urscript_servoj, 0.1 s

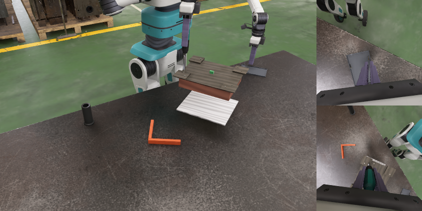R joints 103 60 -81 115 -75 106 -153, 384 -272 337, -2 -1 -100, -51 86 0, 27. L joints 63 59 -87 100 -108 73 -120, 425 318 37, -1 1 -100, -28 96 1, 7. Torso joints 407. Base. Camera 1045 -1125 802, -56 58 -59, 72 69 0
servoj([1.7896, 1.0500, -1.4127, 2.0024, -1.3041, 1.8568, -2.6725]) # right
rq_move(202) # right
servoj([1.0927, 1.0329, -1.5158, 1.7478, -1.8836, 1.2728, -2.1012]) # left
rq_move(241) # left
set_torso([0.407])
set_base([0.000, 0.000, 0.0000])

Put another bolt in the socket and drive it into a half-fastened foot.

servoj([1.7950, 1.0542, -1.4079, 2.0045, -1.2977, 1.8644, -2.6722]) # right
rq_move(255) # right
servoj([1.0926, 1.0336, -1.5158, 1.7490, -1.8838, 1.2725, -2.1008]) # left
rq_move(238) # left
set_base([0.000, 0.000, -0.0004])
